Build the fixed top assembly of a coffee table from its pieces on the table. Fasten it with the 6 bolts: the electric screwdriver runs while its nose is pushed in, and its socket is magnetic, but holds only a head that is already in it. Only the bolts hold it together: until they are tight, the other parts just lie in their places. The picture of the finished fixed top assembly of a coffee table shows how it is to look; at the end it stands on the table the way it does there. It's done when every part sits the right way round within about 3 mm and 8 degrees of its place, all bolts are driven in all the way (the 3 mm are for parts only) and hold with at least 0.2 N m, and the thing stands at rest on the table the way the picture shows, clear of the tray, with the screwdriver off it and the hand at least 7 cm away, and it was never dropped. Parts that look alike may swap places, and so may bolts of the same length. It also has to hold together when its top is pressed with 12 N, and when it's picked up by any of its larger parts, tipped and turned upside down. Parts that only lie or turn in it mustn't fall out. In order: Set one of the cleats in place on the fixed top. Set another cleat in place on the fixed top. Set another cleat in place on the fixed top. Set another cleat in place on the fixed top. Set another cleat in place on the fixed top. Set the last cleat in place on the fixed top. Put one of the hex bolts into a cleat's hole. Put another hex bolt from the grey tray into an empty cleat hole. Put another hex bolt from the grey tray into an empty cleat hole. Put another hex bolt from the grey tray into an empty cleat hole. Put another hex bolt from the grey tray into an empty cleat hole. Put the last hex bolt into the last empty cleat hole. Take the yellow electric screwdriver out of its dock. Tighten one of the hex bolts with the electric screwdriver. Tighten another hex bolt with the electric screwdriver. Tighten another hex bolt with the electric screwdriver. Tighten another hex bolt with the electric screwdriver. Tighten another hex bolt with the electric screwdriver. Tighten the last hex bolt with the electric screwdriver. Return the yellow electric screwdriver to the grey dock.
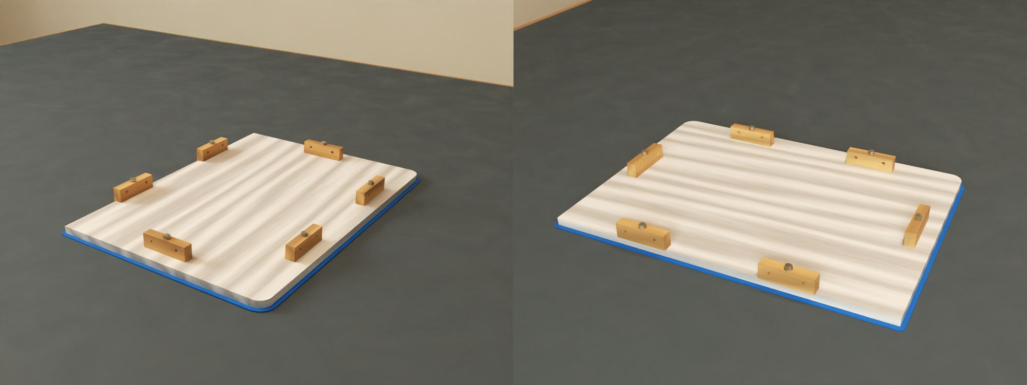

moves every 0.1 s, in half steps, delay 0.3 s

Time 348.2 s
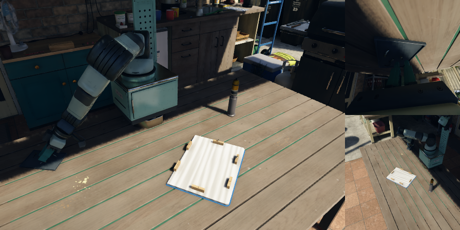C534 R370669425436573479531500405013e454563414

R500508500
hold
hold
R500500500500500500487
hold
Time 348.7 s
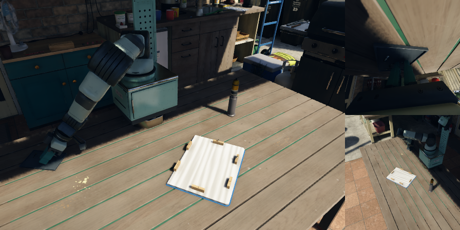C534 R370672425436573479532500405013e454566413

hold
hold
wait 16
R500494500
R501486498
R509476495500500497500
